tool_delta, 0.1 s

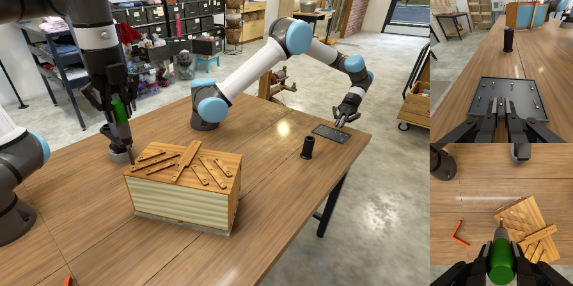R -237 260 520, 0 100 0, 70 0 72, 31. L 566 577 982, -56 52 -64, -75 0 66, 10. Camera 619, -1 57 82, 100 3 0

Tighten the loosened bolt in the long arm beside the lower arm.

R503501507500500500490 L500500500500500500500
